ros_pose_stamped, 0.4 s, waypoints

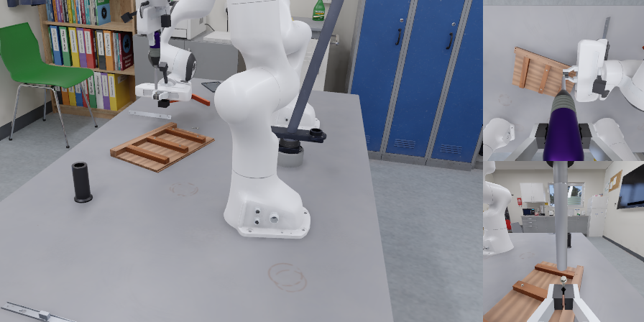R 480 -82 144, 0 100 5, 100 0 0, 2. L 477 -72 341, -2 0 -100, 0 -100 0, 35. Camera -71 1325 632, 15 -89 -44, -98 -19 5
right_pose: {position: {x: 0.4799, y: -0.0822, z: 0.1439}, orientation: {x: -0.488, y: -0.487, z: -0.511, w: 0.513}}
right_gripper: {position: 0.0021}
left_pose: {position: {x: 0.4769, y: -0.0717, z: 0.3406}, orientation: {x: 1.000, y: 0.000, z: -0.009, w: 0.001}}
left_gripper: {position: 0.0346}

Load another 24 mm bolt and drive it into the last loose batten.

right_pose: {position: {x: 0.4799, y: -0.0821, z: 0.1440}, orientation: {x: -0.488, y: -0.487, z: -0.511, w: 0.513}}
right_gripper: {position: 0.0034}
left_pose: {position: {x: 0.4786, y: -0.0698, z: 0.3307}, orientation: {x: 1.000, y: 0.001, z: -0.009, w: 0.001}}
left_gripper: {position: 0.0002}
